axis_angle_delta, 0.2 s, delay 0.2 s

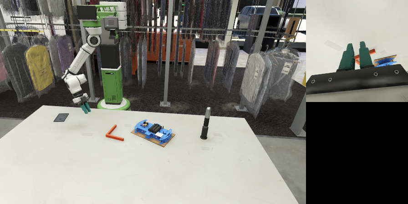R 768 59 111, 10 39 -91, -88 47 10, 16. Base. Camera 1905 609 810, -88 -6 -46, -8 100 2

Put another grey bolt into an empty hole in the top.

position: -1.8 -8.2 -1.6; rotation: -0.47 -0.33 0.82 34.2; gripper: 1.2
